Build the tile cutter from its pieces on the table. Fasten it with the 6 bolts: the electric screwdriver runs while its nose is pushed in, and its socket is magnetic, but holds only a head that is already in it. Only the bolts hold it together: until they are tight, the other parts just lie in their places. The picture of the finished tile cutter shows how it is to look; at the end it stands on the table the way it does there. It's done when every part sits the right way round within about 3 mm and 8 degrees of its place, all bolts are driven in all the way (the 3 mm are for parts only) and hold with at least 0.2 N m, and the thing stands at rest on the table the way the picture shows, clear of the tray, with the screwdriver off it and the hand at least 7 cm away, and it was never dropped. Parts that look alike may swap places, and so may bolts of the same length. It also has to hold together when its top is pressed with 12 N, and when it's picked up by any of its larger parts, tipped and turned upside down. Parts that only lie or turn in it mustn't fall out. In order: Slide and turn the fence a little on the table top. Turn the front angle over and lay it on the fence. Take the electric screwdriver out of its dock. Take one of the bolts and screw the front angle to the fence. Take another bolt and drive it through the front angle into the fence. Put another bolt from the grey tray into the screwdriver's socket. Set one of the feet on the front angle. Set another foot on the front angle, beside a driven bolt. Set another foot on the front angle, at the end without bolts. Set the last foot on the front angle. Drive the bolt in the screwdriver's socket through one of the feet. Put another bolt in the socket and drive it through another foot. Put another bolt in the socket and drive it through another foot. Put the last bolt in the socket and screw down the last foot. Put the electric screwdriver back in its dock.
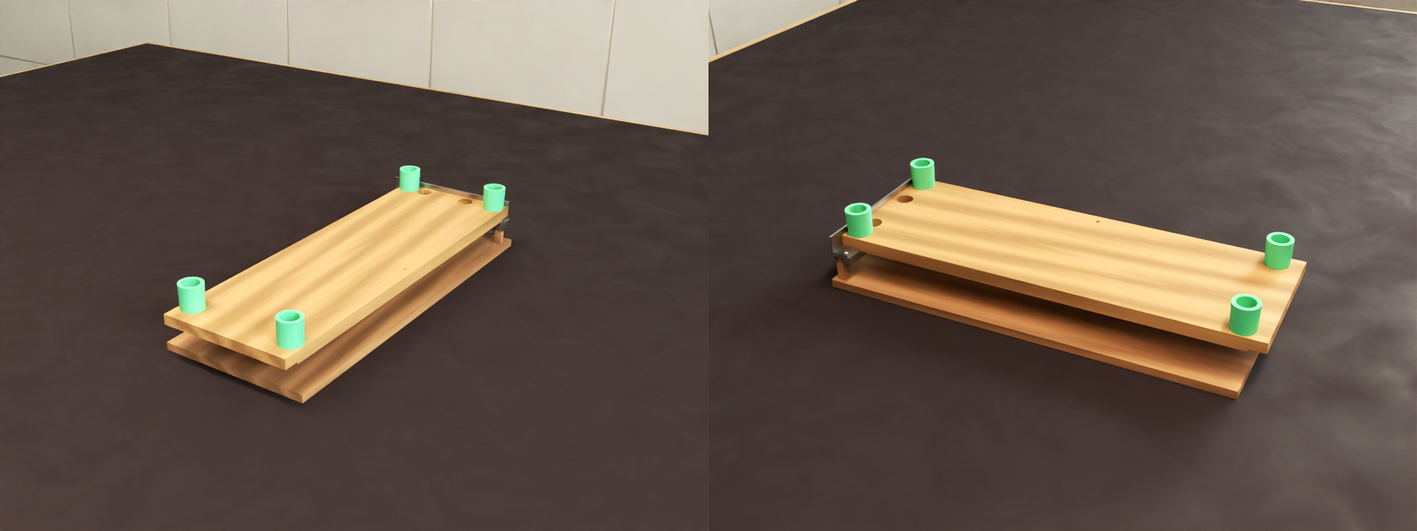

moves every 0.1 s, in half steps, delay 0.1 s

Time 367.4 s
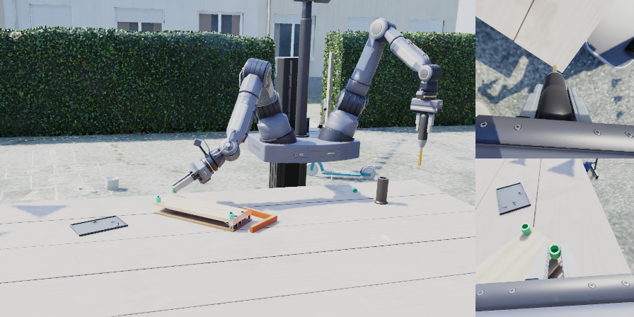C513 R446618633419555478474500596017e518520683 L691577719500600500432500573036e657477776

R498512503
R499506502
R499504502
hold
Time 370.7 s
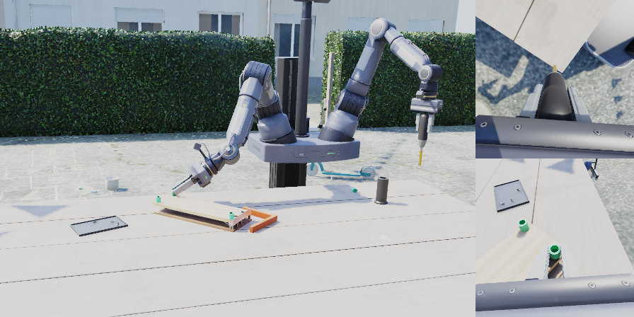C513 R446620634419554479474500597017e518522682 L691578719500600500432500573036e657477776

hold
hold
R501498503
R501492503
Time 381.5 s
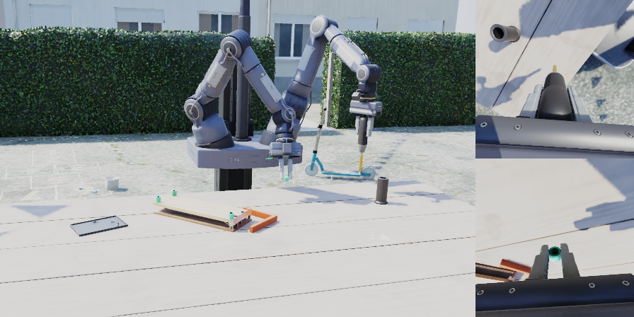C513 R538613652503592460600500508017e490495679 L614578687500600500431500573036e580477744

B509430500
B509434500
B509435501
B508439501
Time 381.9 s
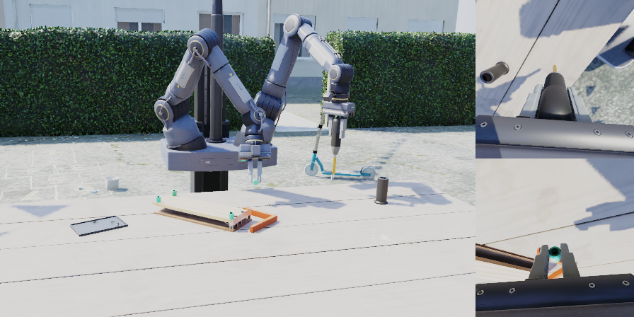C513 R510613640503592460600500508017e463495668 L587578676500600500431500573036e552477733

B507443500
B507447500
B506453500
B506458500
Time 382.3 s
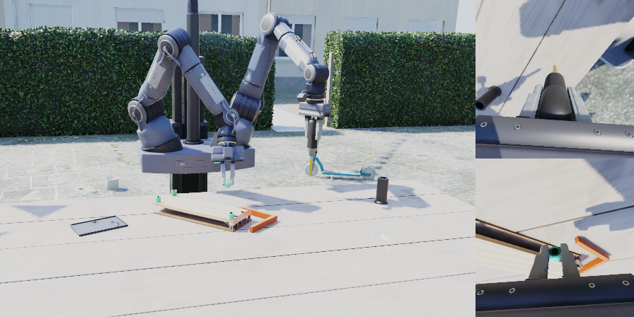C513 R488613631503592460600500508017e441495659 L565578667500600500431500573036e530477724

B505464500
B504471500
B503478500
B502485500
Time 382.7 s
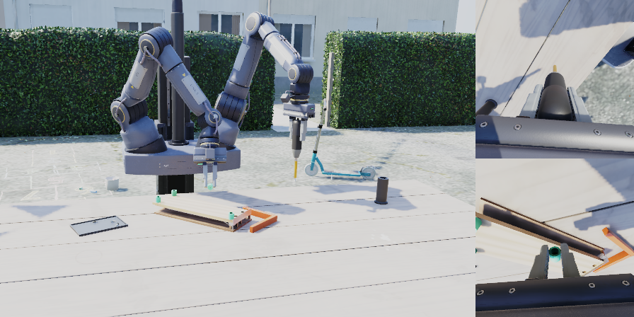C513 R476613626503592460600500508017e429495653 L552577661500600500431500573036e518477718

B501492500
hold
hold
hold
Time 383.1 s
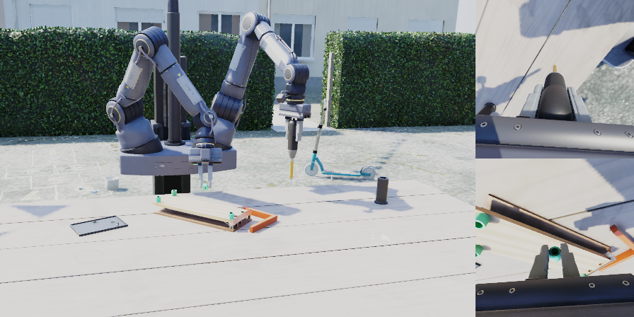C513 R474613625503592460600500508017e427495652 L551578661500600500431500573036e516477718

hold
hold
hold
hold
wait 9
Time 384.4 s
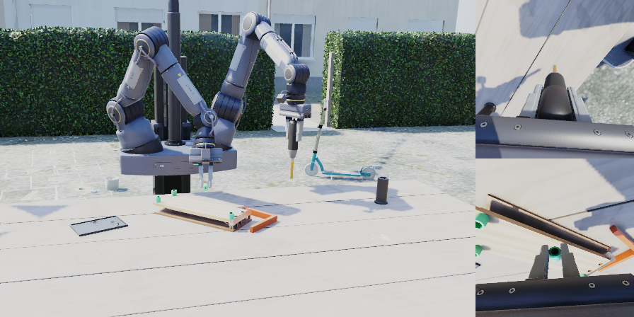C513 R474613625503592460600500508017e427495652 L551578661500600500431500573036e516477718

hold
hold
hold
hold
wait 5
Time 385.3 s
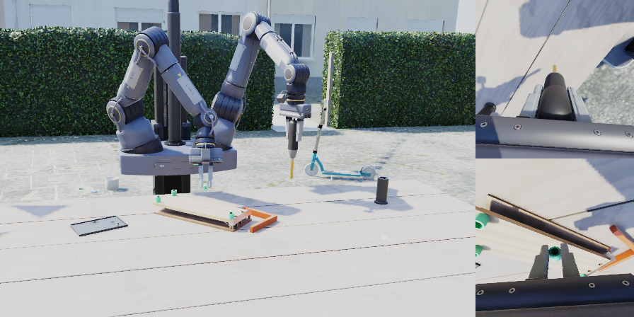C513 R474613625503592460600500508017e427495652 L551578661500600500431500573036e516477718

hold
hold
hold
hold
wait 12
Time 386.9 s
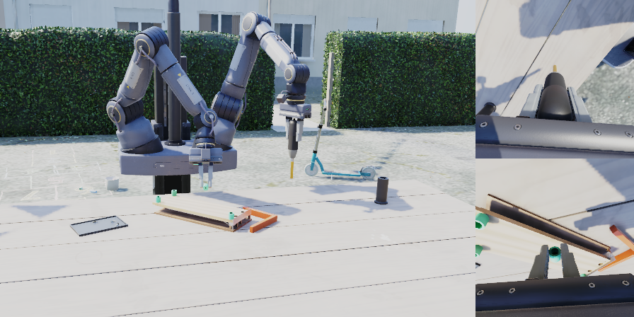C513 R474613625503592460600500508017e427495652 L551578661500600500431500573036e516477718

hold
hold
hold
hold
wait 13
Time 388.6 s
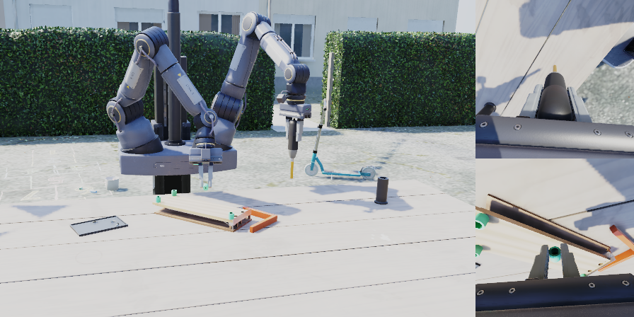C513 R474613625503592460600500508017e427495652 L551578661500600500431500573036e516477718

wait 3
R500500500499496502500
R502500497498490503500
R508500491493478508500
R512498486490464513500
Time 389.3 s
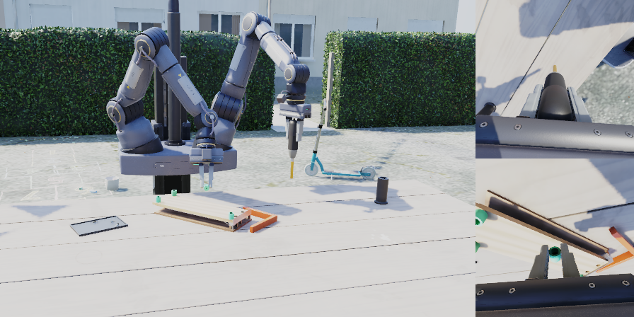C513 R475613624504591458599504517017e428496652 L551578661500600500431500573036e516477718

R517498482486454517500
R521500480484448521500
R521500480484448525500
R518498480484448525500
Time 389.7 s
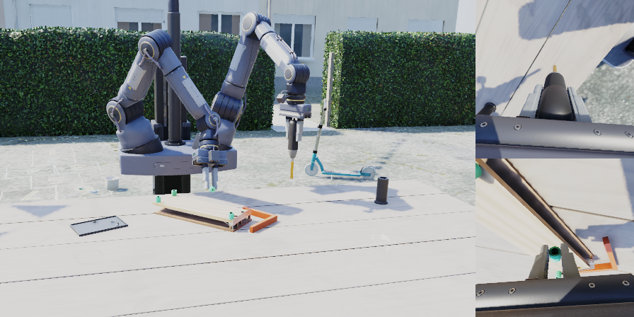C513 R480613620506587450583523551017e431498652 L551578661500600500431500573036e516477718

R519498483482448524500
R521498482481448526500
R521498482482450529500
R520498481481450530500
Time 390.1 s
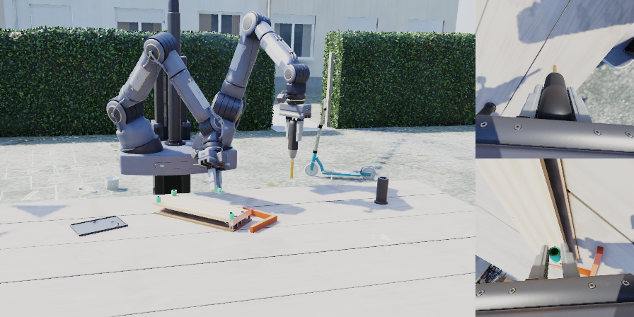C513 R485613615510581443550546573017e436500654 L551578661500600500431500573036e516477718

R519496483481452530500
R519496483480452532500
R519498483479454534500
R519500483479456534500
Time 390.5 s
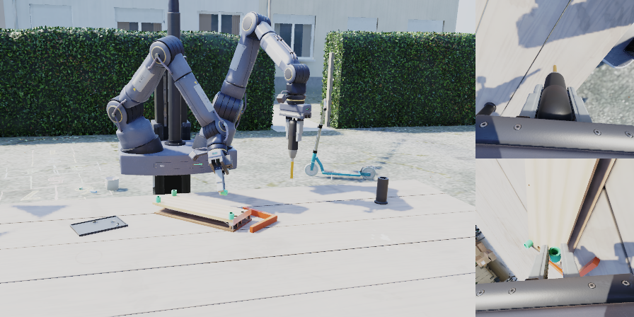C513 R489613611512575435508564576017e440503656 L551578661500600500431500573036e516477718

R519500483479456534500
R519500483478456536500
R518500485478458536500
R517502486477458537500
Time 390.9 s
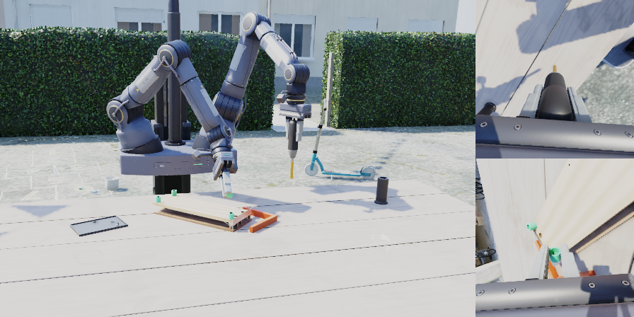C513 R494614607515568428466572561017e446506659 L551578661500600500431500573036e516477718

R519500486476460539500
R520502484477462540500
R519502486476462542500
R519500487475462541500
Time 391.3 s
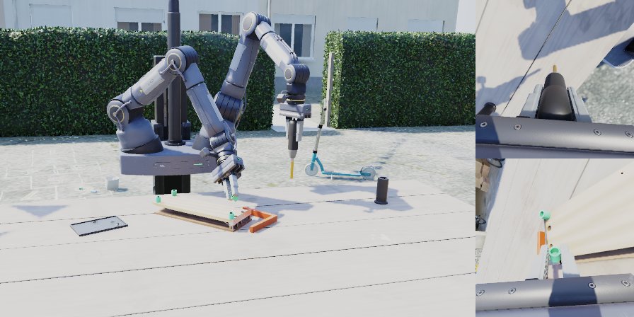C513 R498614603517560422429563533017e452510663 L551578661500600500431500573036e516477718

R519500490475464541500
R518502489475466541500
R519502490476466544500
R519502490475468545500
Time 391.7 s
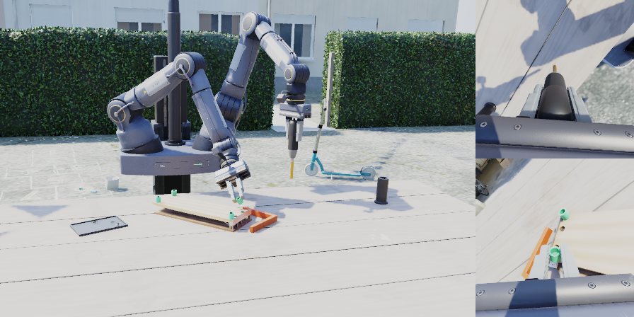C513 R503615600521552417407538501017e458515668 L551578661500600500431500573036e516477718

R517500491474472543500
R514500492475472541500
R512500495479478534500
R507500499487486523500
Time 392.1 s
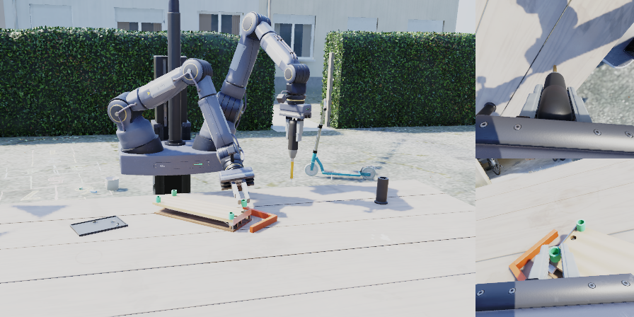C513 R507616598523544413403506477017e464521673 L551578661500600500431500573036e516477718

R503498499493492512500
hold
hold
hold
hold
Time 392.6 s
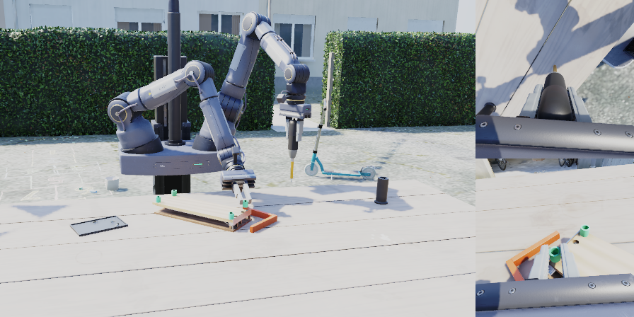C513 R507616598524543413403500474017e464522673 L551578661500600500431500573036e516477718

hold
hold
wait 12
R497506501501500503500
R497514498503500504500
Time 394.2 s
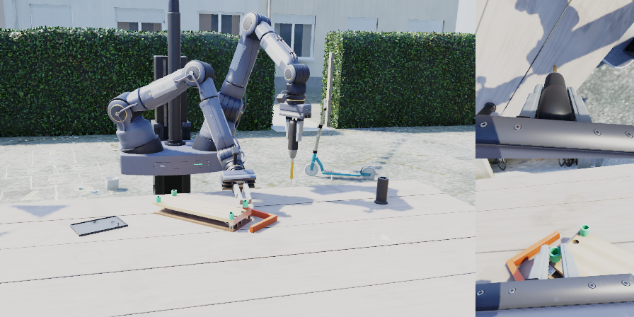C513 R507616598524543413403500474017e464522673 L551578661500600500431500573036e516477718

R497514498
R496512500502500501500
R496508503
R497504501
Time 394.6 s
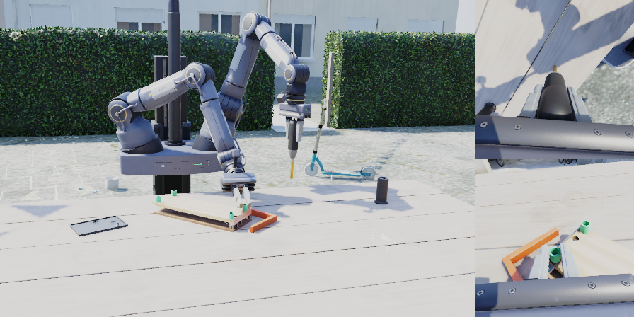C513 R507619598523545413403499474017e465524672 L551578661500600500431500573036e516477718

hold
hold
hold
hold
hold
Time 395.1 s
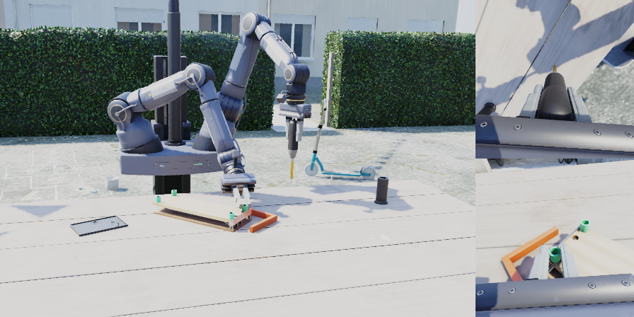C513 R507619598523544413403499474017e465524672 L551578661500600500431500573036e516477718

hold
hold
hold
hold
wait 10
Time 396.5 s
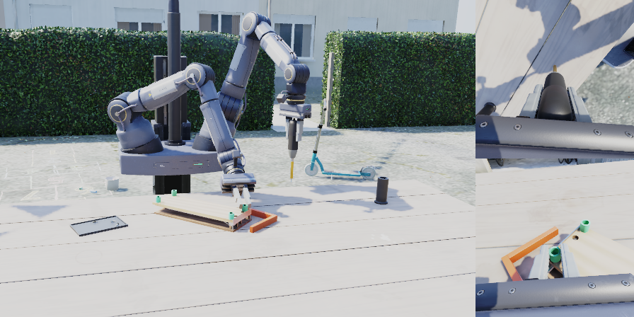C513 R507619598523544413403499474017e465524672 L551578661500600500431500573036e516477718

hold
hold
hold
hold
hold
